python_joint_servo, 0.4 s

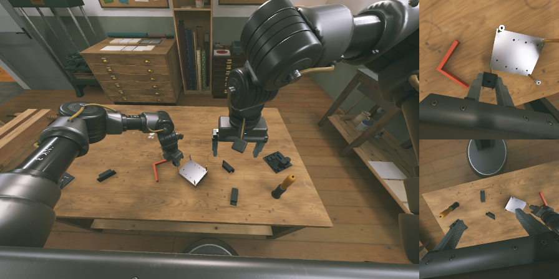R joints 115 12 -86 124 -83 25 -155, 381 -67 461, 0 0 -100, 0 100 0, 110. L joints 82 22 -112 83 -64 -5 -66, 540 204 137, 0 1 -100, -61 -79 -1, 28. Torso joints 867. Base. Camera 129 2 800, 66 2 -75, 3 -100 0
right.servo_j([2.002, 0.205, -1.497, 2.166, -1.456, 0.438, -2.711])
right.gripper.move(0.110)
left.servo_j([1.424, 0.390, -1.961, 1.452, -1.117, -0.087, -1.160])
left.gripper.move(0.028)
torso.move(0.867)
base.move(0.000, 0.000, 0.000)

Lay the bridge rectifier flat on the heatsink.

right.servo_j([2.002, 0.205, -1.497, 2.166, -1.456, 0.438, -2.710])
left.servo_j([1.328, 0.257, -1.975, 1.246, -1.059, -0.091, -1.176])
left.gripper.move(0.000)
